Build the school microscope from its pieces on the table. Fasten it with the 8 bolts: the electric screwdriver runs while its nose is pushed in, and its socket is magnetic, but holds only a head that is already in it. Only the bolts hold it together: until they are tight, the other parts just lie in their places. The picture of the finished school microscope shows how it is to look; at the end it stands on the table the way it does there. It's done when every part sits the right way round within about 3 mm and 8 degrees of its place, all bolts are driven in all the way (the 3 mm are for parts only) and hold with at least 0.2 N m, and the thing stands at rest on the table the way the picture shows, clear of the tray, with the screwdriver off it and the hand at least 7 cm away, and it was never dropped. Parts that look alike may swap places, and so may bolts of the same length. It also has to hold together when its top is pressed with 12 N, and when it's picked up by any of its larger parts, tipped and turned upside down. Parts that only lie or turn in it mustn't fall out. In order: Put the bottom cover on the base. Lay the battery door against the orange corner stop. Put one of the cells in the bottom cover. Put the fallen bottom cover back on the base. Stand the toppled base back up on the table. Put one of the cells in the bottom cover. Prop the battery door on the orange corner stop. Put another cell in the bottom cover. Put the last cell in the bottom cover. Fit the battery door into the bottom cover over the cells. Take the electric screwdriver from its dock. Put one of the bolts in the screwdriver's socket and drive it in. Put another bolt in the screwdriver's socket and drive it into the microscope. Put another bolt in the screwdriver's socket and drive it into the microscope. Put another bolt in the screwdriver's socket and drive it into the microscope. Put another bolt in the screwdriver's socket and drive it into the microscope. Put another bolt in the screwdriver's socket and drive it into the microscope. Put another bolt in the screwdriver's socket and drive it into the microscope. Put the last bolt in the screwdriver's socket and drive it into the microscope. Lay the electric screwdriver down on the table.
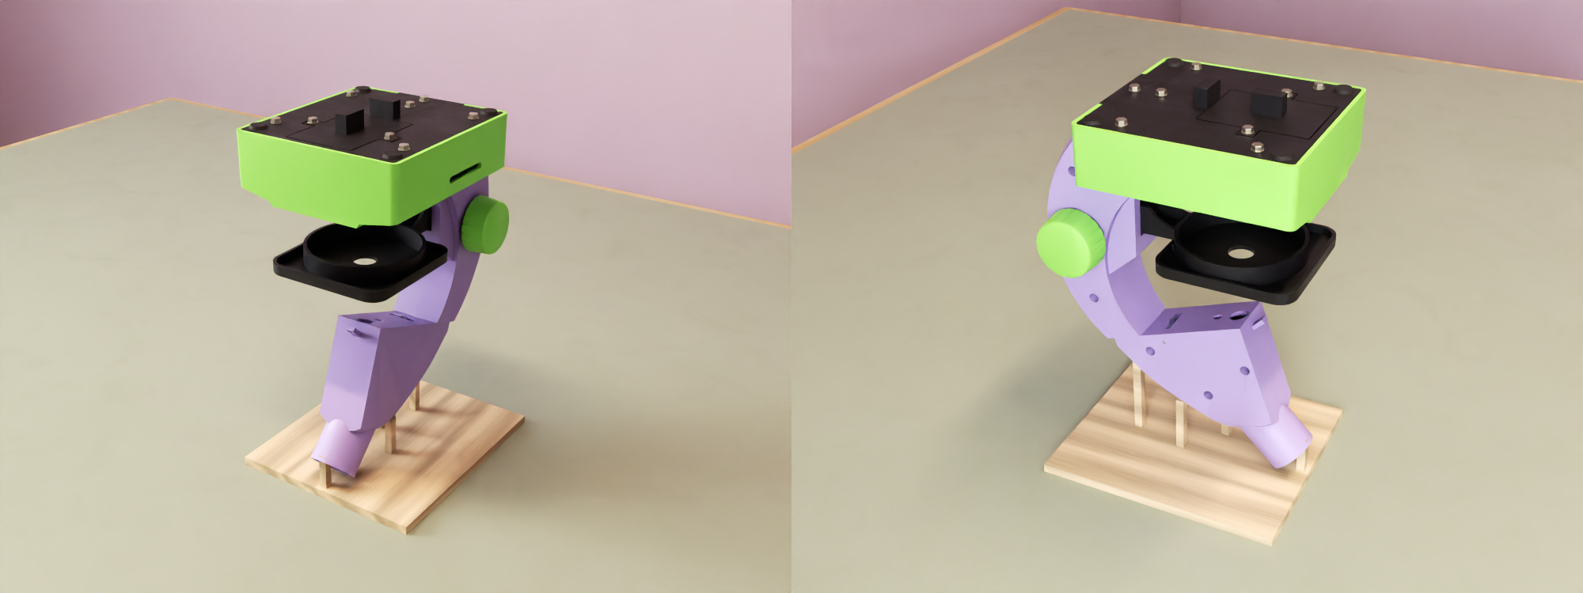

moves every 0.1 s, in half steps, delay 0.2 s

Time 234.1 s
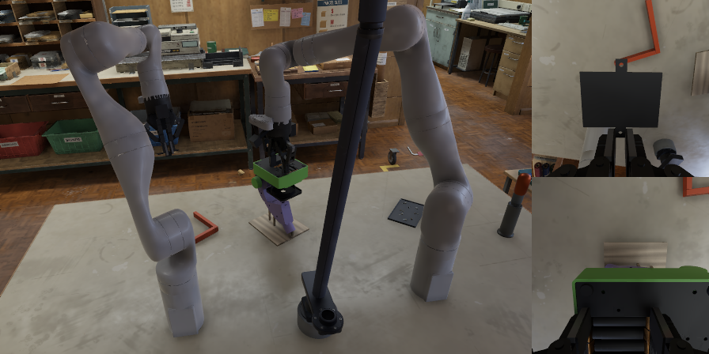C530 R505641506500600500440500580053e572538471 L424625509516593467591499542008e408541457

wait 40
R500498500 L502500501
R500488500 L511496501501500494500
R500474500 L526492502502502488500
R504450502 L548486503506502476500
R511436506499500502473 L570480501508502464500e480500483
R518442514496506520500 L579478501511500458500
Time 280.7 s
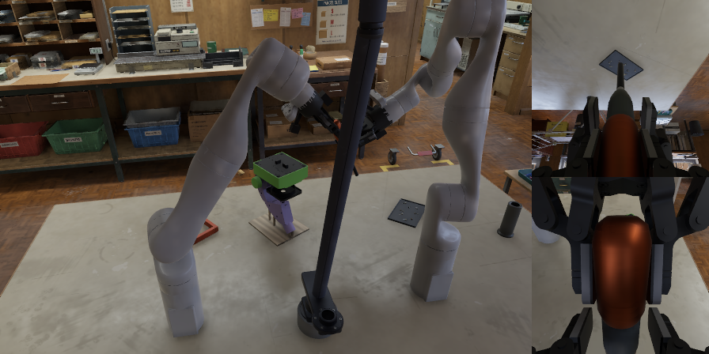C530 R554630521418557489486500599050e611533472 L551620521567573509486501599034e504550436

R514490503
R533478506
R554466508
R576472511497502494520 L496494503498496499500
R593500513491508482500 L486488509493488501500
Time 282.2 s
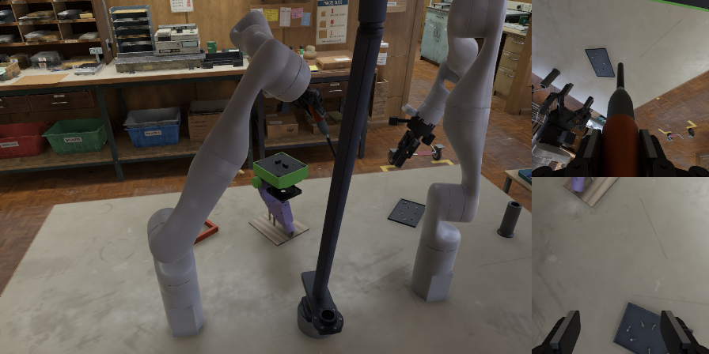C530 R605655528460591494526517595070e612534475 L533605528558579520432534565034e504550435

R562568508498524465500 L471468464479460498500e521512466
R555570507500522466500 L474468459479460498500
R541570504501520469500 L477470458478458495500
R525566504503520472500 L479474462480458494500e517510464
R512552502503516477500 L494490472484466496500e520514470
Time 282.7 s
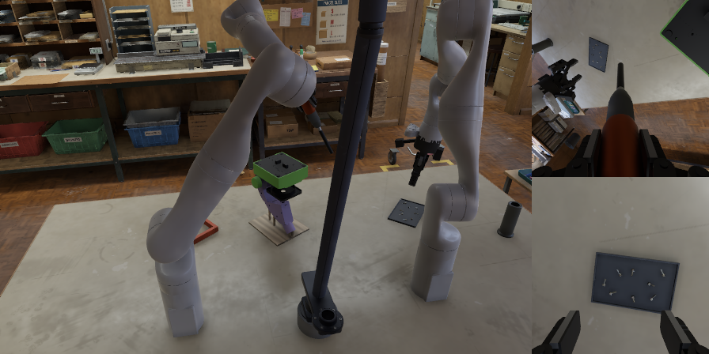C530 R621673530488599497549508587070e608536483 L526596518552581526415546526034e505550425

R504536500502510483500 L508508486488474496500
R500518500 L507512495492486498500
hold
R500500500
R498500499
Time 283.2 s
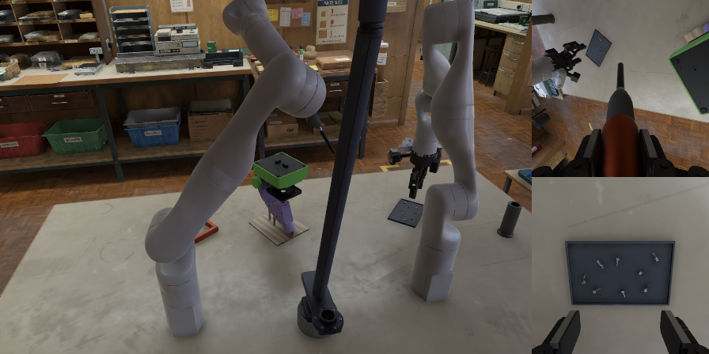C530 R623682530499600499557501582070e604539488 L526596514549582529414550504034e509553420

hold
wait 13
R500500500500500500460
R499500497500490500460
R497500494500478500460
R497500489500464500460
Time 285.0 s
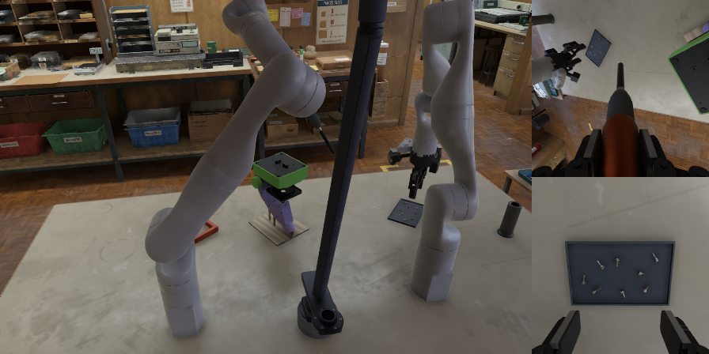C530 R623682530500600499556501583069e604538487 L526596514549582529414550504034e509553420

R496502486500454500470
R496504486500448500500
R493504487500448500500
R497504489500448500500
R498504490500448500500
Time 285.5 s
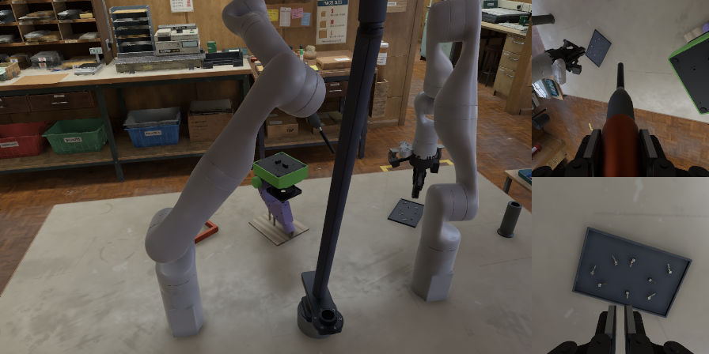C530 R622682527500600499520501598007e607537485 L526596514549582529414550504034e509553420

R498506492500448500500
R498508492500448500500e512500499
R498510492500448500500
R497512494500448500500
R498514495500448500500
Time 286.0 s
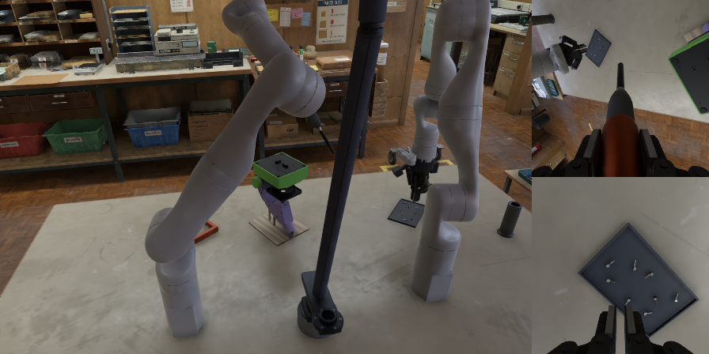C530 R621684524500600500471500596007e611537484 L526596514549582529414550504034e509553420

R499516497500448500500
R500516500499448502500
R500516500499448502500
R502516501502448501500
R501518498500448500500
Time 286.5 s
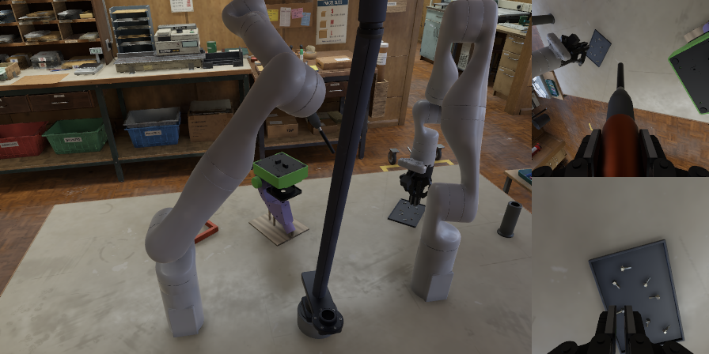C530 R621688524500600499428500570007e617539487 L526596514549582529414550504034e509553420

R500518500500450500500
R497516501500450500500e531510510
R498512499500458500500e535510507
R500508500500468500500e530508503
R502504501500482500500
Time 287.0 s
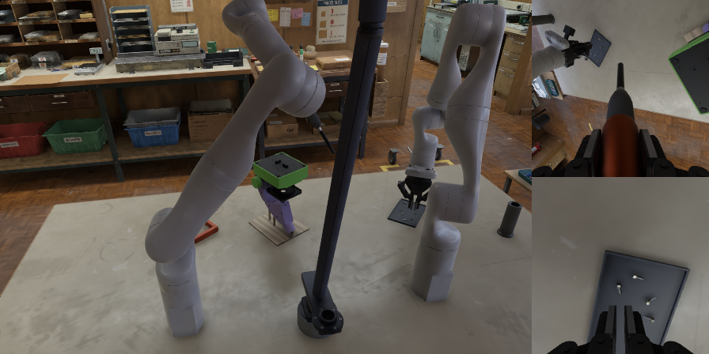C530 R620693524500600499404500529007e625542490 L526596514549582529414550504034e509553420

hold
R499500502
hold
hold
hold
hold
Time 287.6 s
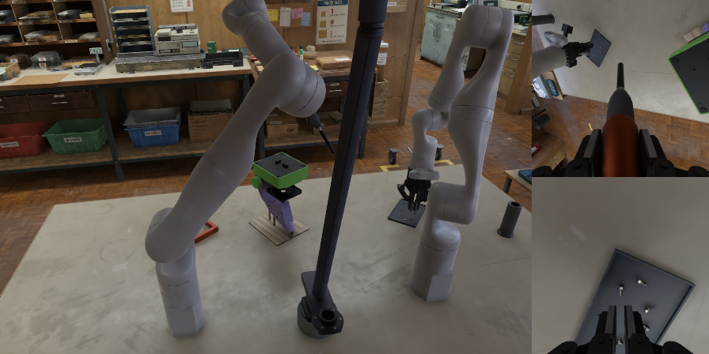C530 R621693524500600499402500518007e627542490 L526596514549582529414550504034e509553420

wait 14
R500504500
R498514499e507508513
R498524499
R500530500500498500500e512520529
R499530502
R500524500
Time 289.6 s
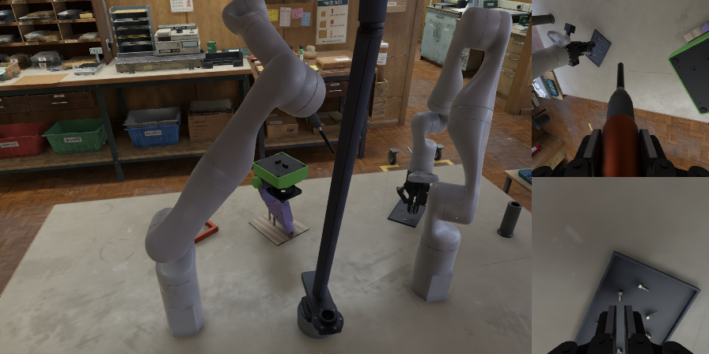C530 R620698524500600499401500517007e629545494 L526596514549582529414550504034e509553420

R499514502
hold
R500502500500500500495
hold
hold
hold
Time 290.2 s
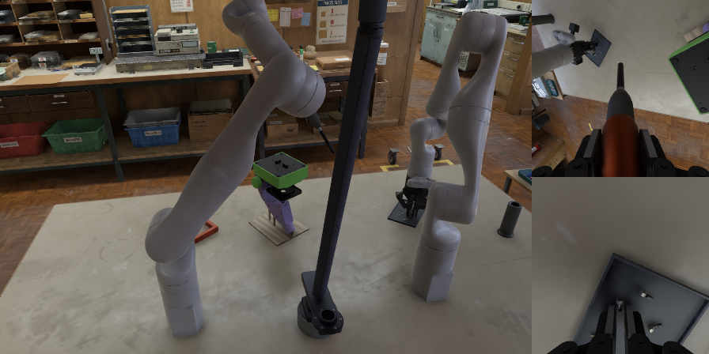C530 R620701524500600499401500517007e629547498 L526596514549582529414550504034e509553420

hold
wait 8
R500500500
R500490500
R498472499
R491446500
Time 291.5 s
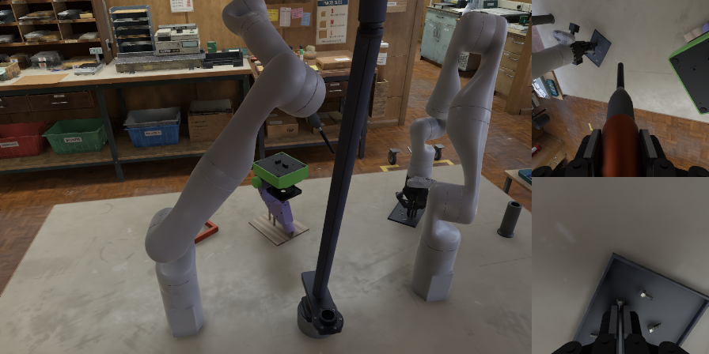C530 R620700524500600499401500517002e629547497 L526596514549582529414550504034e509553420

R479432498501506503500
R461432493499526515500e525472427
R448436488498542526500e550482427
R439436488496546529500
R434434488493546530500
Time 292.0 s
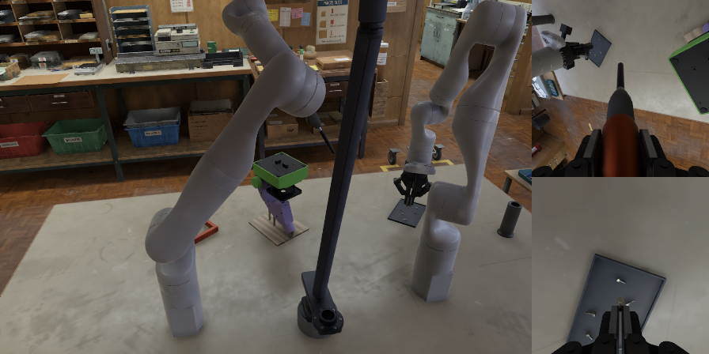C530 R612684522491600500406492533002e632539480 L526596514549582528414550504034e509553420

R430434488490546531500
R427436488489544530500
R427436488486544531500
R429434489486544531500
R431434488483542532500
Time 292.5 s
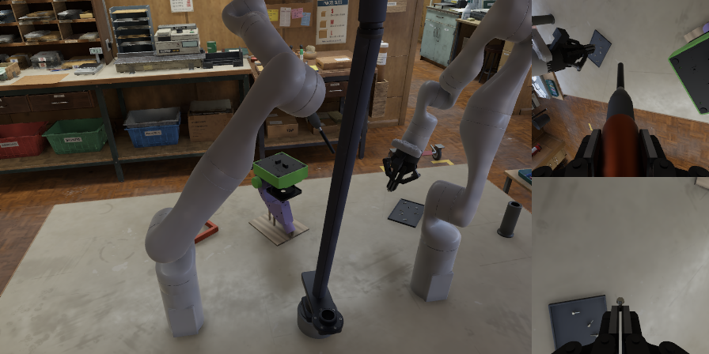C530 R594666519467594501432476570002e631534464 L526596514549582528414550504034e509553420

R431436486481540531500
R428438487479540532500
R426438486477540531500
R426440486474538532500
R425442487472536531500
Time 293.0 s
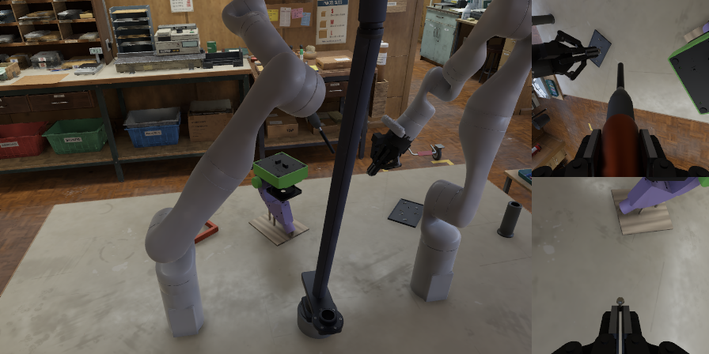C530 R575649515444583502470478593002e623531454 L526596514549582528414550504034e509553420

R425456492472532531500
R426474495474528527500
R442490499480522521500
R462498500486514513500
R481502501494508508500
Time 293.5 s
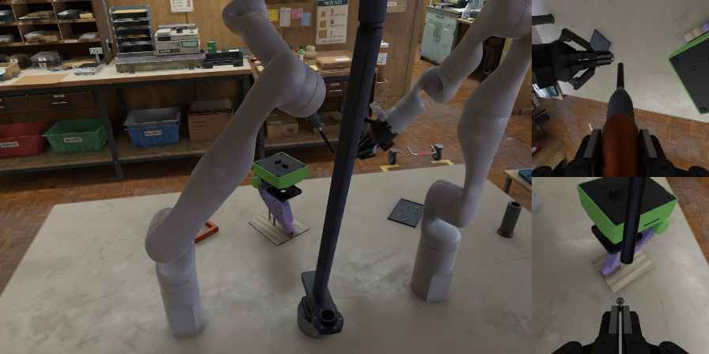C530 R556639513427569502500497600002e622530454 L526596514549582529413550504034e509553420

hold
hold
hold
hold
hold
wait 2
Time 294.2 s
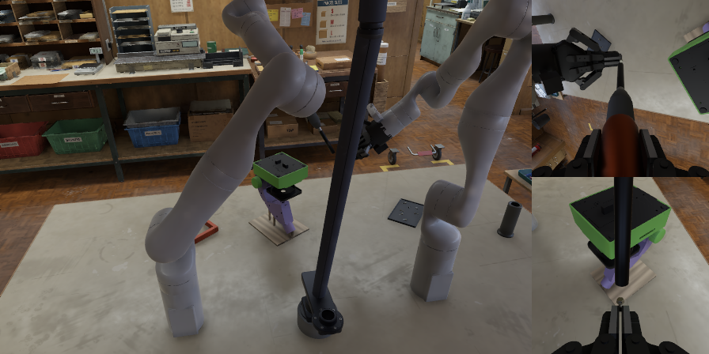C530 R554640513425566503504500600002e624531456 L526596514549582529414550504034e509553420

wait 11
L503506499
L506516497
L511518497
L508514498
R500498500 L504508500
L504502502
hold
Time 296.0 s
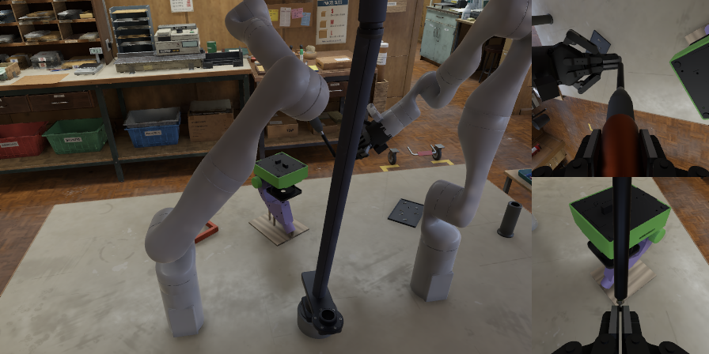C530 R554640513425566503504500600002e624531456 L527600514549582529413550504034e511554419

L500500500
L499500497
hold
L502500496
L503500499
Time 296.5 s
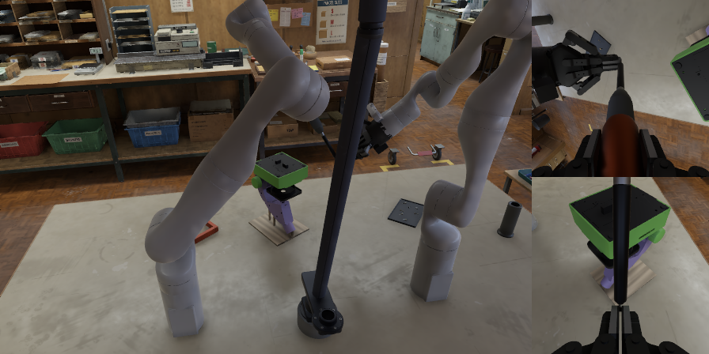C530 R554639513425566503504500600002e624531456 L527600514549582529414550504034e511554419

L504498500
L504498502
L502502501
hold
L500504500
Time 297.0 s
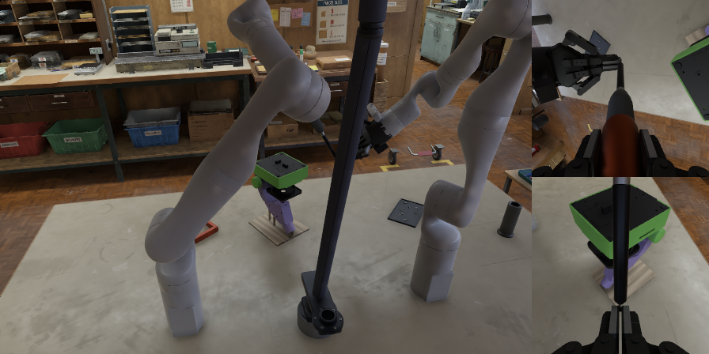C530 R554639513425567503504500600002e624531455 L528600514548583529413550504034e511555419

L501504498
hold
hold
hold
L503504499
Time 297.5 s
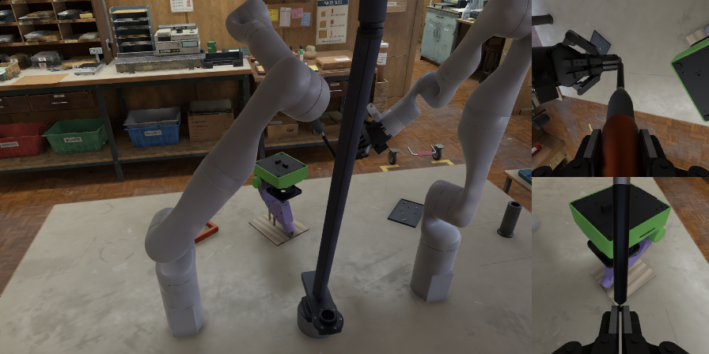C530 R554640513426567503504500600002e624531456 L528600514549582529414550504034e511555419

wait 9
L505506498
L507508499
L510512498500500500500
L510514498
hold
R496496498499500502500 L505506498
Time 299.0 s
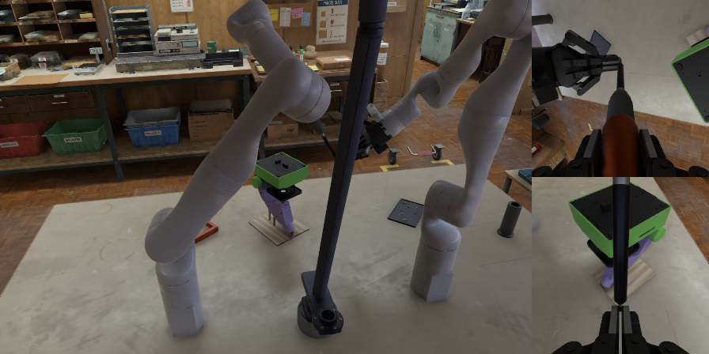C530 R554640513426567503504500600002e624531456 L528601514549582529414550504034e512555418

L503494499
R496498500 L500492500
L500494500
hold
hold
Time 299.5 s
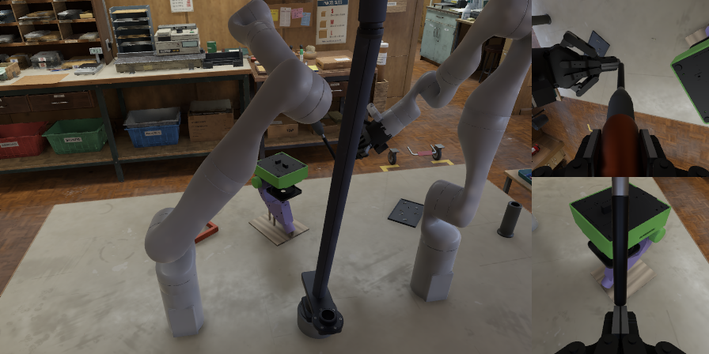C530 R554639513425567503504500600000e624531456 L528601514548583529413550504034e512555418

hold
hold
hold
hold
hold
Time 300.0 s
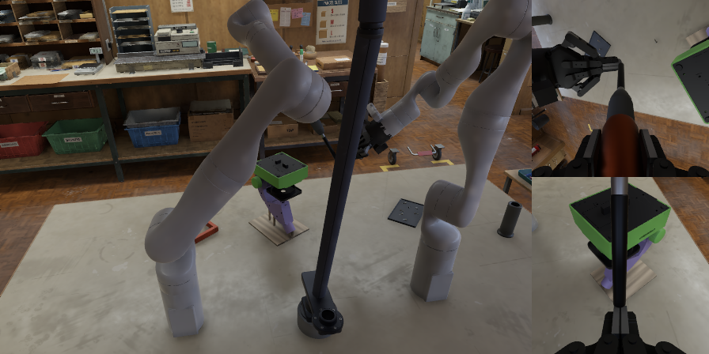C530 R554639513425566503504500600000e624531456 L528601514549582529413550504034e512555418

hold
hold
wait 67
R500506500499500497514 L497492501
R499516502496504491503 L490482502
R499530502491508486500 L478472502500498500500
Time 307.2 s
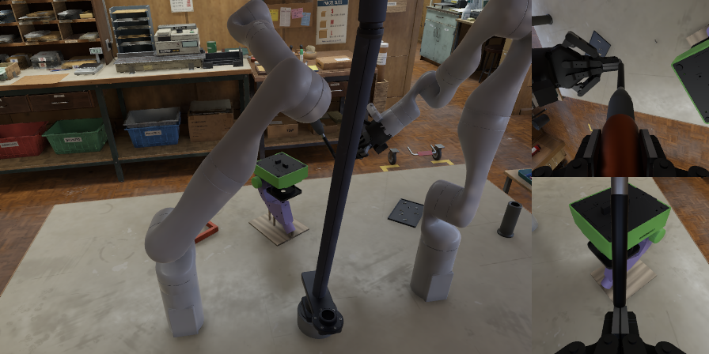C530 R554640513425567503504500600000e624531456 L528601514549582529414550504034e511555418

R499542502489512478500 L463464501500494500500
R501552503487514473500e469498515 L455460499500492500500
R500550504487514473500 L450462501498490499500
R503546504491514475500e468498517 L444470502497488501500
R503544504491514475500 L442474503497486501500
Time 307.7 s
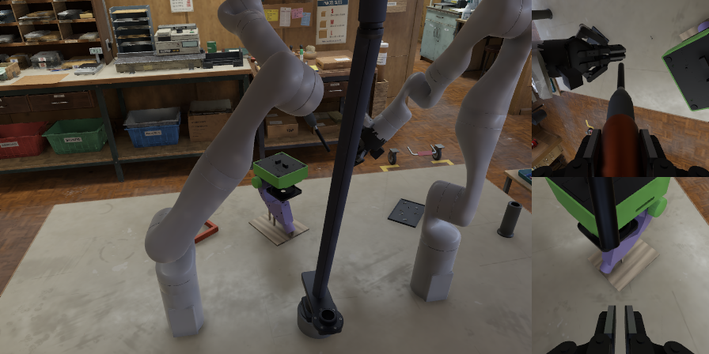C530 R553650514438579502514509599008e620531461 L520592514547582531413550500034e506550419

R501542503490516476500e465500520 L441476500499486502500
R499540502492516477500 L444480500498486504500
R498540499494514477500e461502518 L444482500497486501500
R500540500494514477500 L444484500497488501500e493494510
R500540500494514477500e454504523 L442486499499488502500
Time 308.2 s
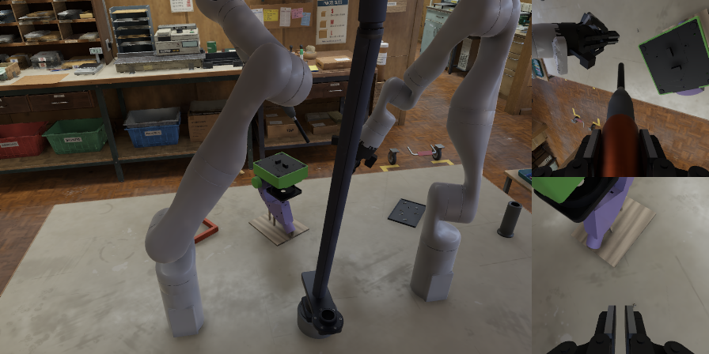C530 R554662515456590501530513595008e611532468 L505586514542584535413548488034e502547420

R501540503496514478500 L446494496499486502500
R501540503496514478500e443508522 L445500498500486500500
R503542504496514478500 L445500498500486500500
R502544501497516476500e426514520 L436504498499484502500
R502548501498518474500e410518516 L427514497499482502500
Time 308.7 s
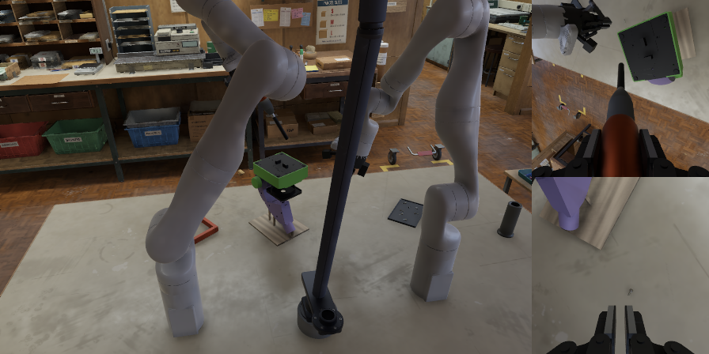C530 R554674515476597500544511589008e598534476 L489584514537584539415548477034e500546422

R503550499499518472500 L418520497499482502500
R503544499499516477500e416522510 L411528498500480500500e492496519
R503532499500512482500 L400534497500476500500
R503518499501506489500 L399542498500474500500
R501506498500502496500 L402550498500472500500
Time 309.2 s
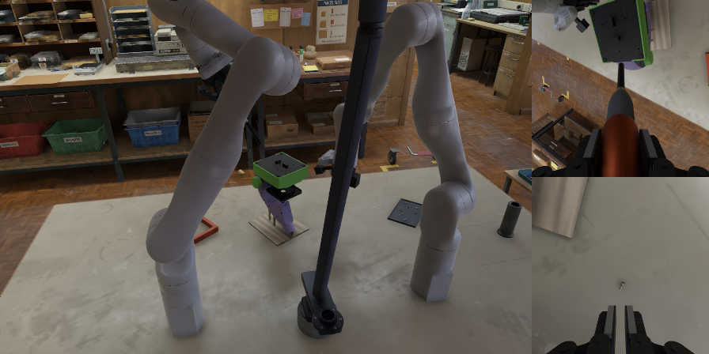C530 R554686516497600500559502581008e577539480 L467590513529585545420547462034e498545425

L411560498502474501500
L414568500504474502500e502504530
L417574499502474501500
L420578496503474499500
L425574496504474500500
